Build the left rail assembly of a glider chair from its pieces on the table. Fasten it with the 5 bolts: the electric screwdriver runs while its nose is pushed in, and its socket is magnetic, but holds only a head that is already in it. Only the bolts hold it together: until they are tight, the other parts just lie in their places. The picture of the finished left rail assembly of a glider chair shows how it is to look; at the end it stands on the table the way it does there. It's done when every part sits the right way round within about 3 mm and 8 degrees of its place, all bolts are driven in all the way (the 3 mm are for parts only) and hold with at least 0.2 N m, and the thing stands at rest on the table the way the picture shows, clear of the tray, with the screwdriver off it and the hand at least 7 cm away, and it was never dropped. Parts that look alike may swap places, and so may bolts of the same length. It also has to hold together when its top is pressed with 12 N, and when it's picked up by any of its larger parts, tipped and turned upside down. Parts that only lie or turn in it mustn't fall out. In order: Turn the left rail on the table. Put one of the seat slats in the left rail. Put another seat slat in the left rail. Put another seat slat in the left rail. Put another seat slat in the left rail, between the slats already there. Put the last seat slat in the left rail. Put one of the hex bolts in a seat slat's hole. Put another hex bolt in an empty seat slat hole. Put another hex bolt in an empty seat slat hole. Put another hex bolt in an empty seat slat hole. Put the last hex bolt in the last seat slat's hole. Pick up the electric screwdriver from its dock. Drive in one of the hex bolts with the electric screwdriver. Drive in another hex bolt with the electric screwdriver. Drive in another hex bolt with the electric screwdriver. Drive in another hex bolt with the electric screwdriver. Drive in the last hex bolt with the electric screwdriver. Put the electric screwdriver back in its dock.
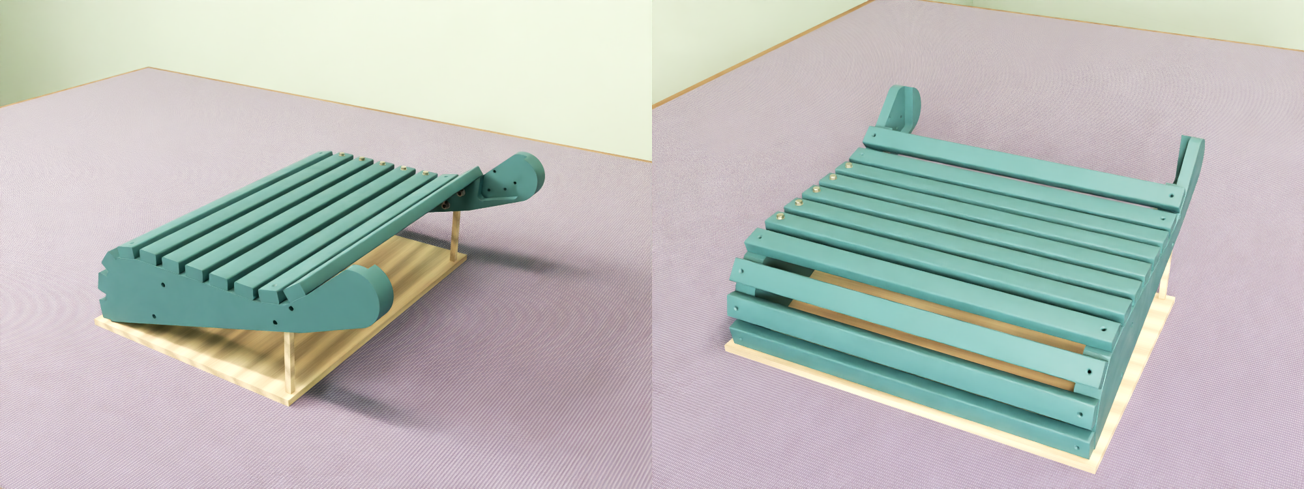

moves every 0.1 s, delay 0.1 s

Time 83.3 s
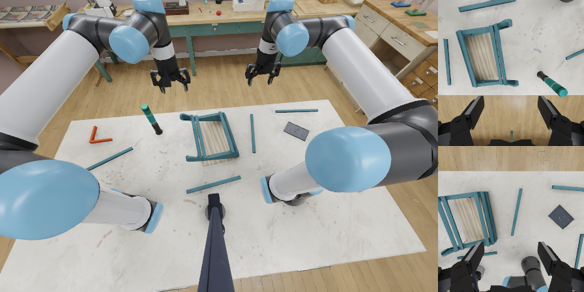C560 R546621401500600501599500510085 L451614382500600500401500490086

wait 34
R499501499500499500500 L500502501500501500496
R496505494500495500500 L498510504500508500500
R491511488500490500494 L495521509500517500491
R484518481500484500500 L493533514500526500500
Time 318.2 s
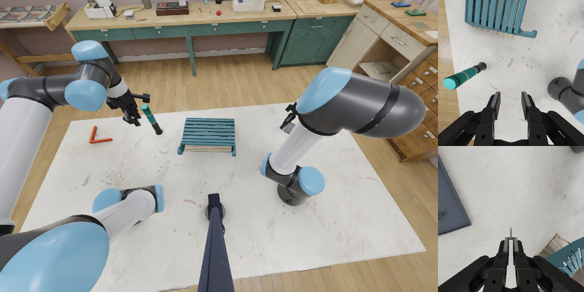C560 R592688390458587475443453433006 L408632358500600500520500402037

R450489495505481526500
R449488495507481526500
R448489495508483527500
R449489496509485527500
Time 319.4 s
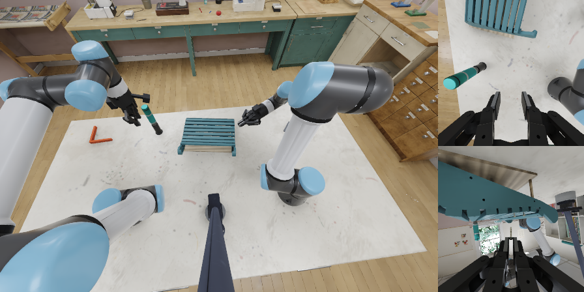C560 R527674385415525455544490411006 L408632358500600500520500402037

R490513500502499507500
R497512500
R500506500
hold
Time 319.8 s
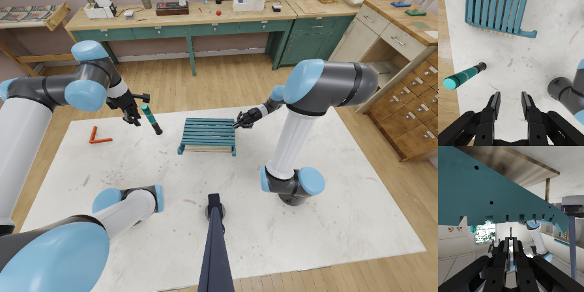C560 R521679384413517454547500412006 L408632358500600500520500402037

hold
hold
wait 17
R501501500
R502502500
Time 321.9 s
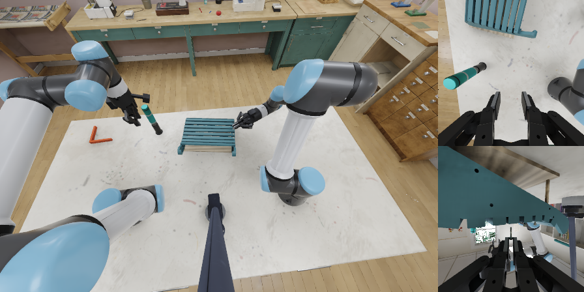C560 R522679384413517454547500412006 L408632358500600500520500402037

R502503501
hold
R501501500
R500501500
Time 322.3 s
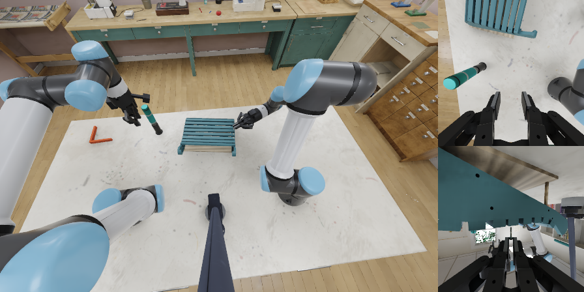C560 R522680385413517454547500412006 L408632358500600500520500402037

R500501500
R499501500
R499501500
R499501500
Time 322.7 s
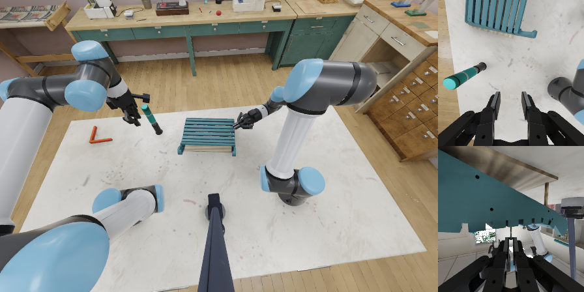C560 R522680385413517454547500412006 L408632358500600500520500402037

R500501499
R500501499
R500501500
hold
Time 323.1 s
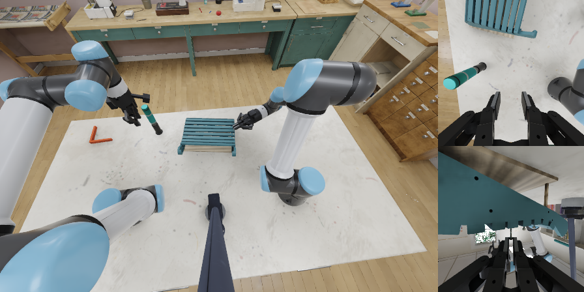C560 R522681384413517454547500412006 L408632358500600500520500402037

R500501500
R500502500
R500502500
R500502500
R500502500
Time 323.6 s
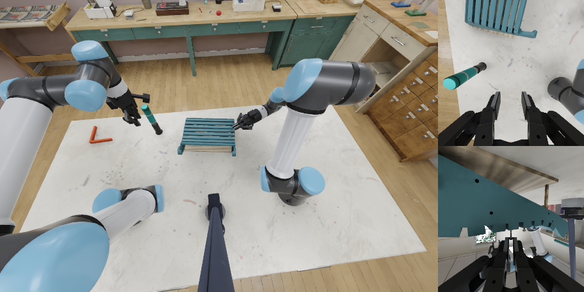C560 R522681384413517454547500412006 L408632358500600500520500402037

R500503499
hold
R500501499
R500500499
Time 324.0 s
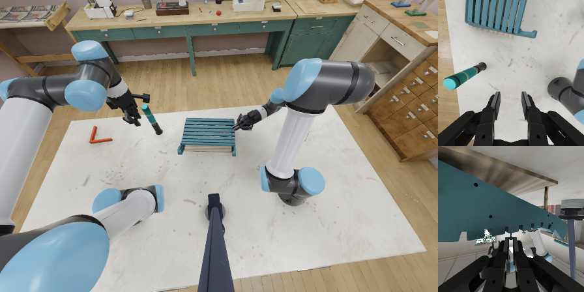C560 R522683384413517454547500412006 L408632358500600500520500402037

hold
R500501499
R500502500
R500502500
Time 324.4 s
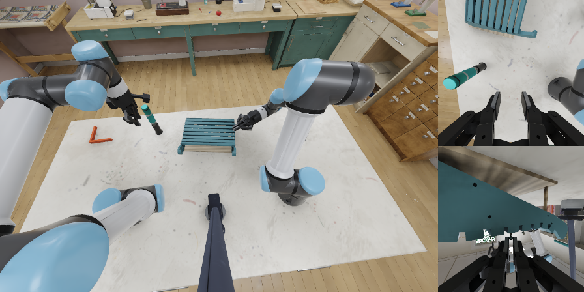C560 R522683384413517454547500412006 L408632358500600500520500402037

R500502500
R500502500
hold
R500501500
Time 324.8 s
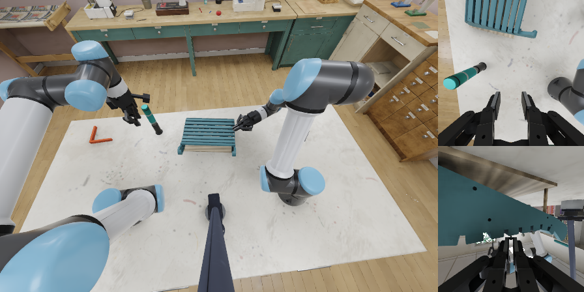C560 R522684384413517454547500412006 L408632358500600500520500402037

hold
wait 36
R500501500500500499514
R500501500500500499506
hold
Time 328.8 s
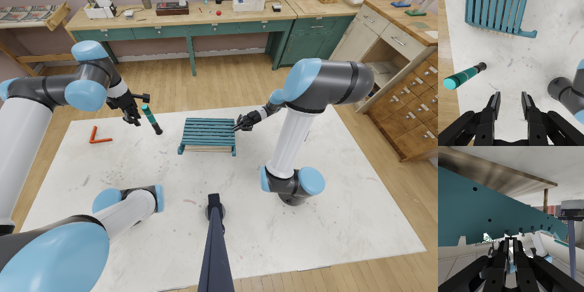C560 R522684384413517454547500411017 L408632358500600500520500402037

hold
R501497500
R506490503
R514485507499500498500
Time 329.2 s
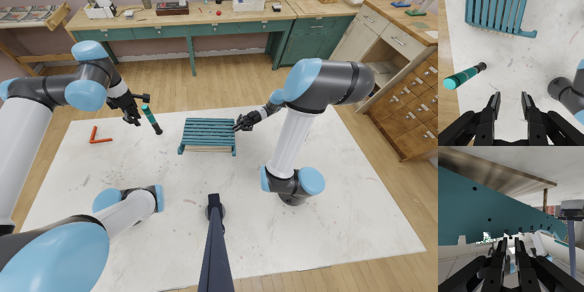C560 R522683384413517454547500412012 L408632358500600500520500402037

R527487510497502491500
R539493510495503483505
R547502509494505477500
R550509508493507474503
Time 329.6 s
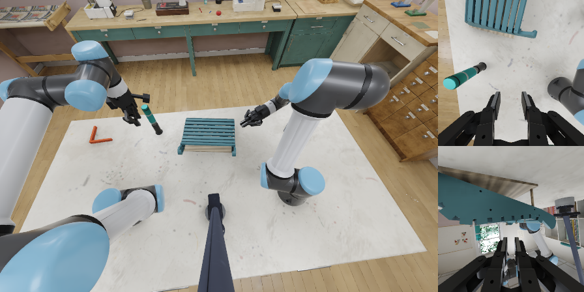C560 R536679388415530456542487410012 L408632358500600500520500402037

R550510508493508472500
R549510508494509472504
R550509509495511472500
R552509510496513472500
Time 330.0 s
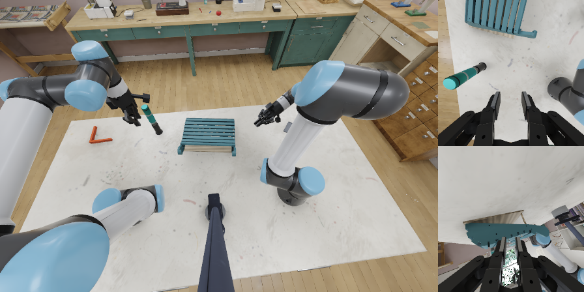C560 R558683391427558463519465408016 L408632358500600500520500402037

R552509510497514473500
R551509510498515473500
R550510510499516474500
R551510510501517475503
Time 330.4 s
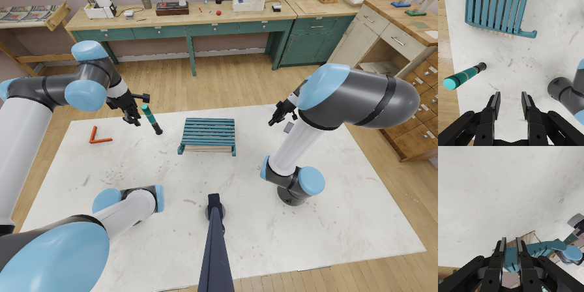C560 R581686396448581474483460410016 L408632358500600500520500402037

R552510509502518475500
R552510509503519475500
R553510509504520476500
R552509508506520478500
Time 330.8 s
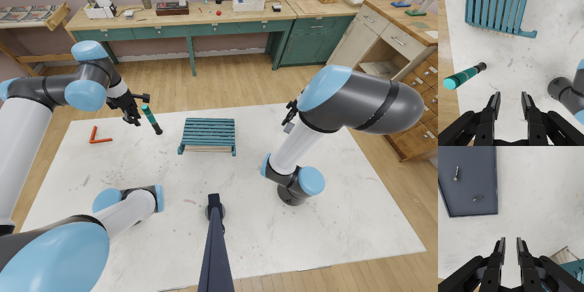C560 R604691400473595487446474420019 L408632358500600500520500402037

R550507508507519479500
R545507508508517481503
R535512506507514485500
R524516505505510489500
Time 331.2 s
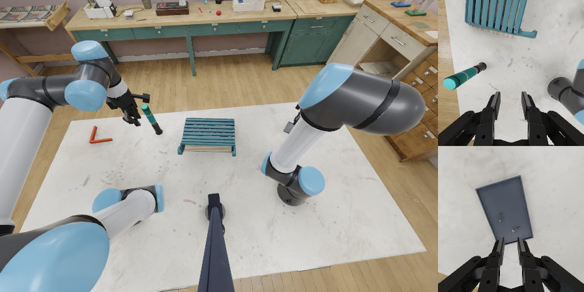C560 R624694403499600500422499437022 L408632358500600500520500402037

R513517503503505494500
R504515501
R500509500
hold
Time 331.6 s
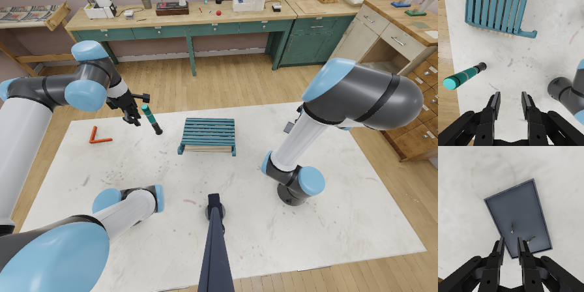C560 R629701404505600504418506443022 L408632358500600500520500402037

R500501500
hold
hold
hold
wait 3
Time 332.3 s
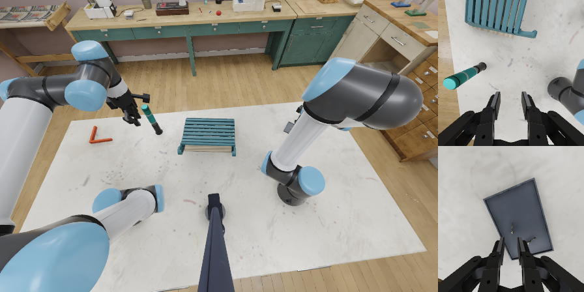C560 R629701404506600504419507442022 L408632358500600500520500402037

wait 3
R500501500500501500489
R501505499498501501500
R501509498495501501500
R502511498494501501500
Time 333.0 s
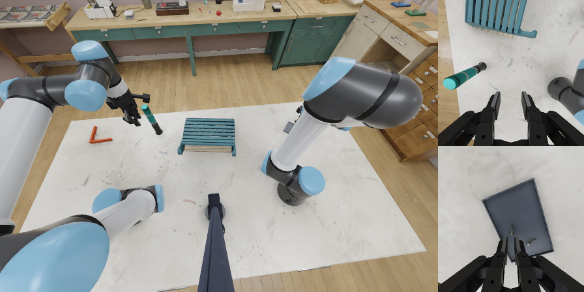C560 R629702404505600501418505443011 L408632358500600500520500402037

R502510499496500501500
R501509499498500501500
R500507500
R500505500
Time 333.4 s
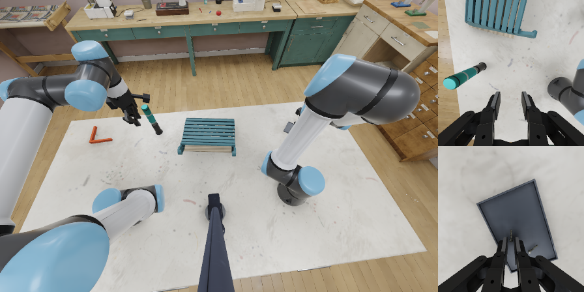C560 R630707403504600496417501444011 L408632358500600500520500402037

R500504500
hold
R500503500500500500488
hold
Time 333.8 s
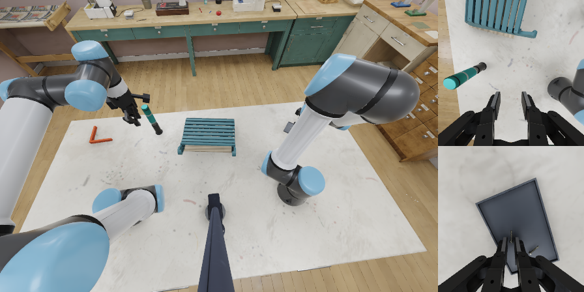C560 R630707403504600496417501444012 L408632358500600500520500402037

hold
hold
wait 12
R499496499
R498486499
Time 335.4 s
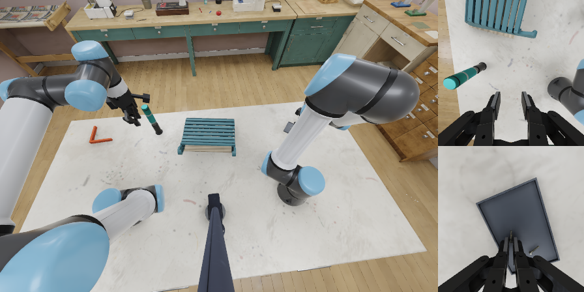C560 R630707403504600496417501444006 L408632358500600500520500402037

R489476499498496504500
R477472498496491509500
R465476497495487513500
R455484494493483517500
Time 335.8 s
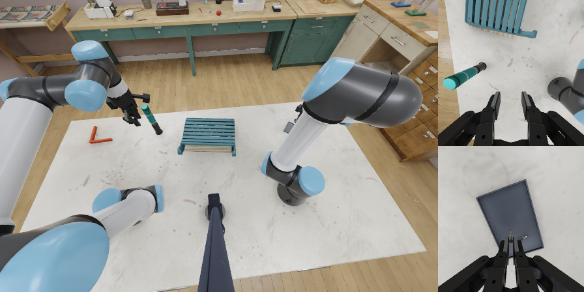C560 R625699403498600494421495438006 L408632358500600500520500402037

R450489493494482520500
R449489494495482521500
R450490494496483522500
R449490493497483523500
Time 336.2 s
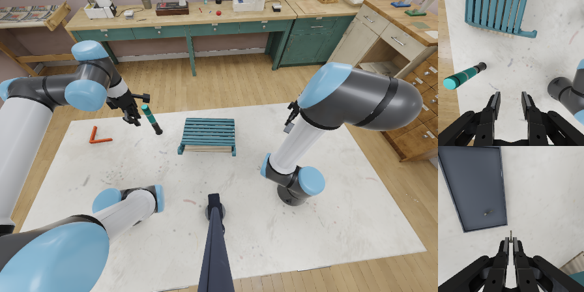C560 R604693400476596483444472422006 L408632358500600500520500402037

R450490493499483523500
R450490494500484523500
R451490494501485524500
R451489493501486525500
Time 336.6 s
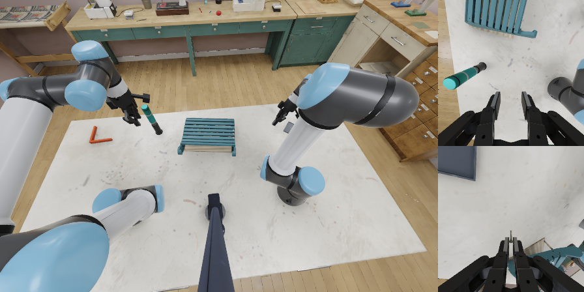C560 R582689397453584472478458412006 L408632358500600500520500402037

R450488493502487525500
R450487495504487525500
R450487495505488525500
R451487495505490526500
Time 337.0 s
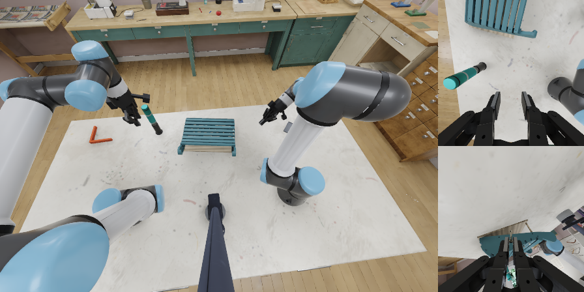C560 R561684395433565463512460409006 L408632358500600500520500402037

R452488494505491526500
R453488494506492526500
R455488494507494525500
R458490494506496524500
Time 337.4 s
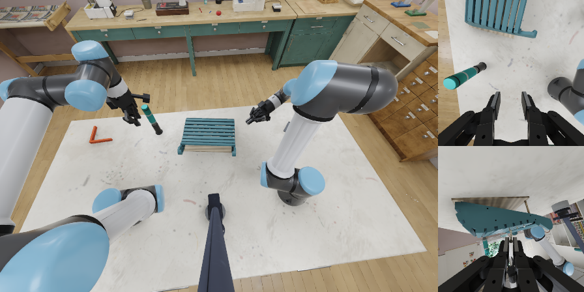C560 R539678392420541456538478410006 L408632358500600500520500402037

R466497496505497520500
R473505498504498516500
R484511498502499510500
R493513499
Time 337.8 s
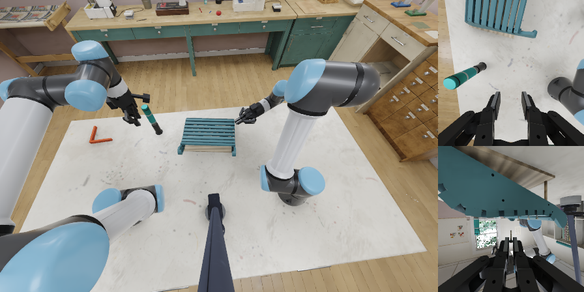C560 R524677390414520454547498412006 L408632358500600500520500402037

R498509500
hold
hold
hold
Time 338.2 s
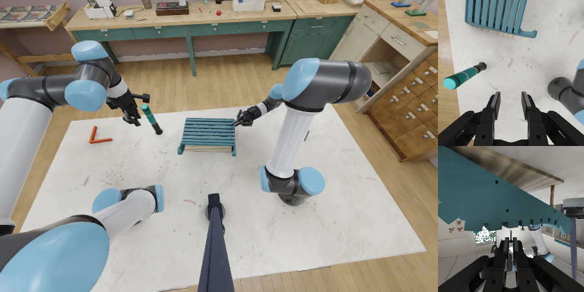C560 R522681390413517454547500412006 L408632358500600500520500402037

hold
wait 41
R502500501500500501500
R503500502
R502500501500500501500
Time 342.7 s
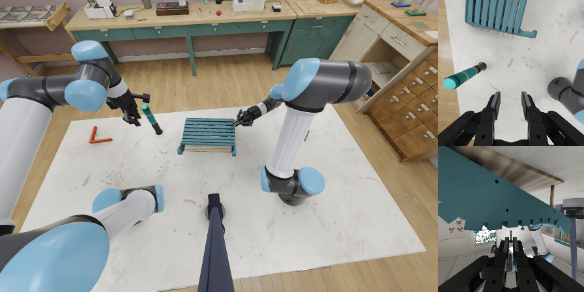C560 R522681390413517454547501412006 L408632358500600500520500402037

hold
hold
R500501501
hold
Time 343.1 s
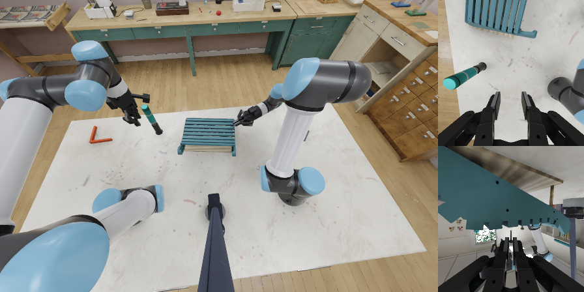C560 R523681391413516454547501412006 L408632358500600500520500402037

R500501500
R499501499
R499501499
hold
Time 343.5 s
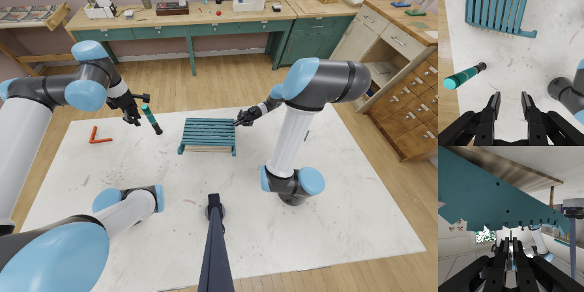C560 R523681391413516454547501412006 L408632358500600500520500402037

R500501500
hold
R500501500
R500501500
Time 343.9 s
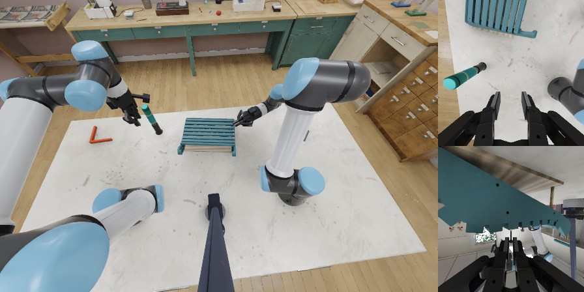C560 R523681390413516454547501412006 L408632358500600500520500402037

R500502500
R500502500
R500502500
R500503500
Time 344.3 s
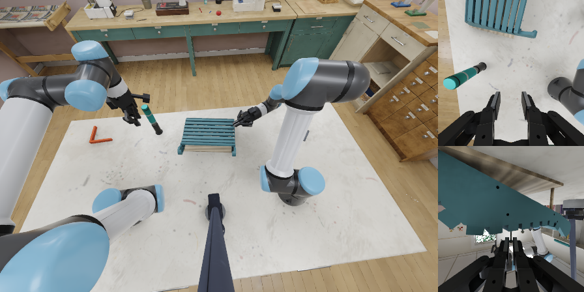C560 R523682391413516454547501412006 L408632358500600500520500402037

R499503501
R500500500
hold
hold
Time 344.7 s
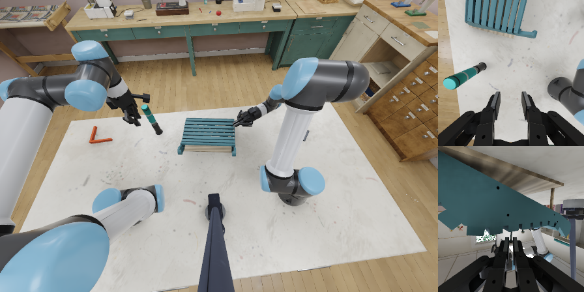C560 R523682391413516454547501412006 L408632358500600500520500402037

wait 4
R499501502
R498501503
R499502502
hold
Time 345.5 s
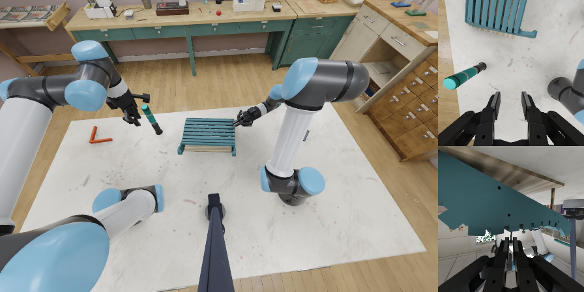C560 R522682391413516454547501412006 L408632358500600500520500402037

R500503501
R500504501
R500500500500500500500
hold
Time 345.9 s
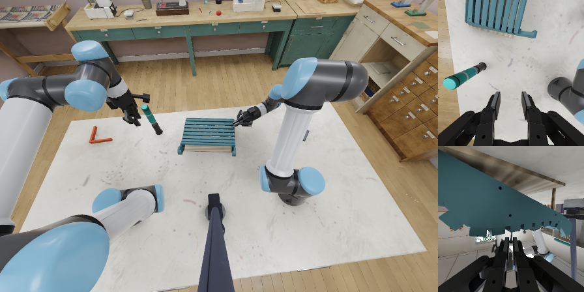C560 R522682391413515454547501412006 L408632358500600500520500402037

hold
hold
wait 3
R500498500
R500496500
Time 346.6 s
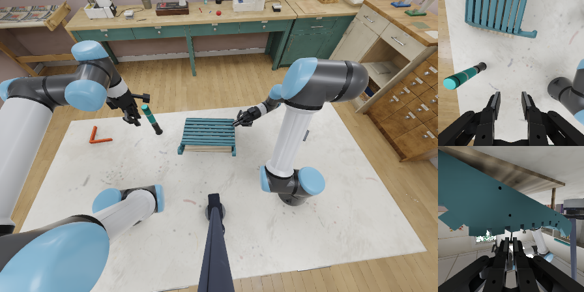C560 R522682391413515454547501412006 L408632358500600500520500402037

R500495500
R500495500
R500495500
R500495500
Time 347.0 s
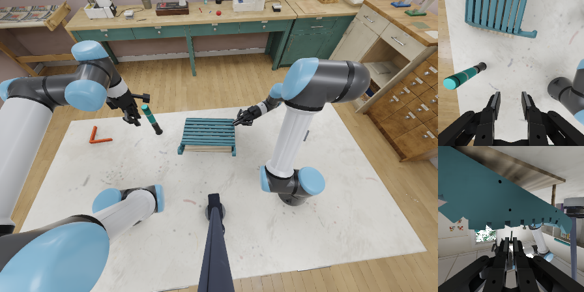C560 R522680391413516454547501412006 L408632358500600500520500402037

hold
hold
hold
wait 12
R500500499502500501500
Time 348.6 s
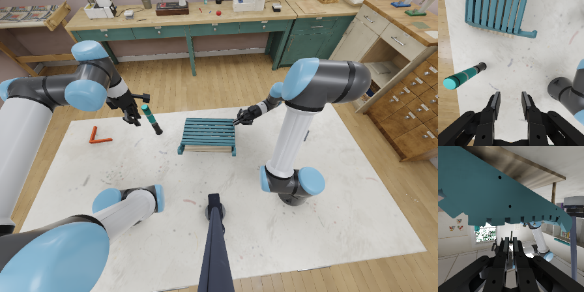C560 R522679391413515454547501412006 L408632358500600500520500402037

R501501499504500502500
R501501499505500502500
R500500498504500502500
R500500498503500501500
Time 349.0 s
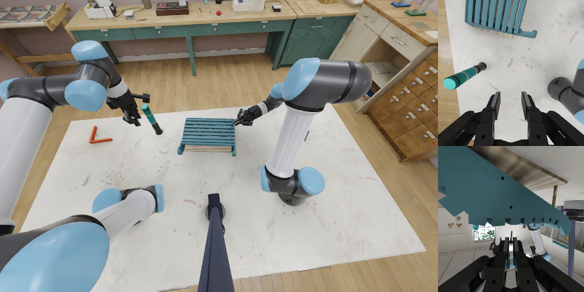C560 R522679391412516455547507412006 L408632358500600500520500402037

R501500499502500501500
hold
R500500500501500500500
hold
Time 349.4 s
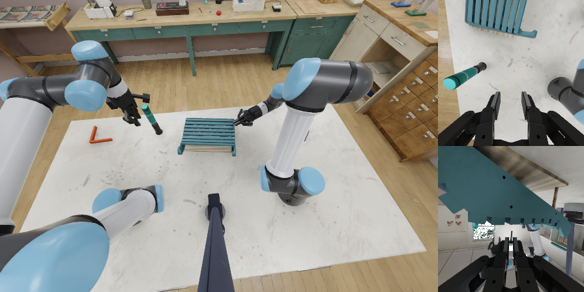C560 R523679390412516455547510412006 L408632358500600500520500402037

hold
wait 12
R500500500499501500500
hold
hold
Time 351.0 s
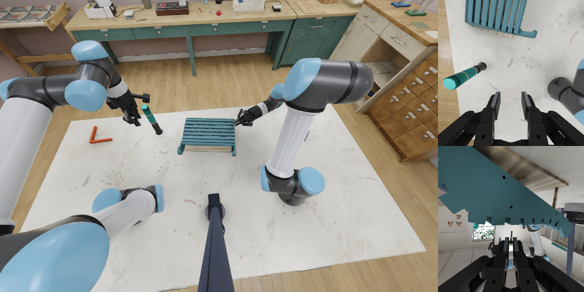C560 R523679390412516456546509412006 L408632358500600500520500402037

R500500500
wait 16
R500500500500501500500
hold
R500500500500501500500
hold
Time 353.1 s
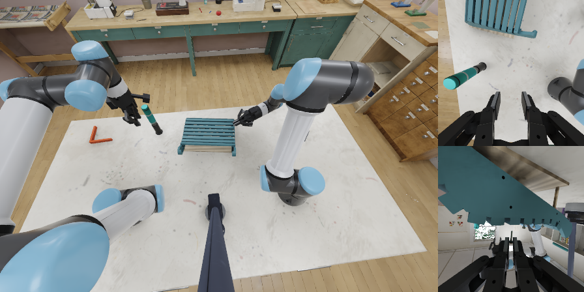C560 R523679390411516457545509411006 L408632358500600500520500402037

hold
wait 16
R500501500500501500500
hold
R500500500501501500500
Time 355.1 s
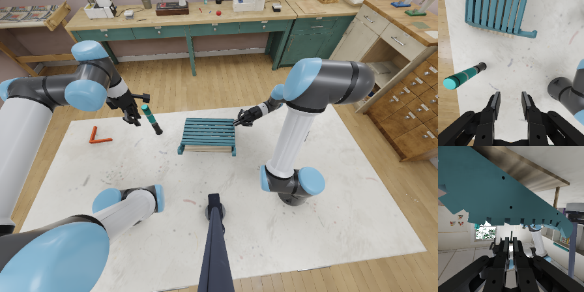C560 R523680390411516458544509411006 L408632358500600500520500402037

hold
hold
hold
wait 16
R500500500500501500500
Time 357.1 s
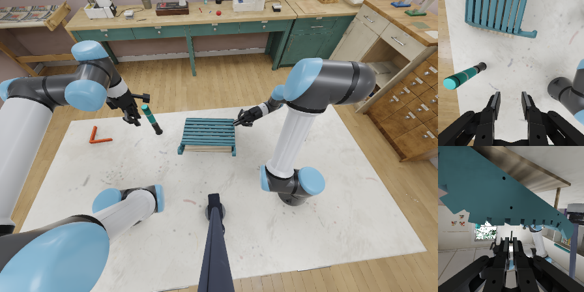C560 R523680390411516458543510411006 L408632358500600500520500402037

hold
R499500500499501500500
hold
hold
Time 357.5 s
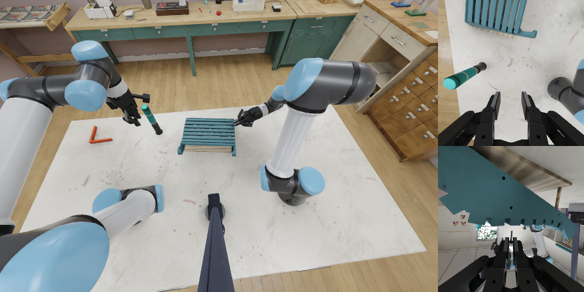C560 R522680390410516460542509410006 L408632358500600500520500402037

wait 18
R500500500500501499500
hold
hold
R500500500500501500500
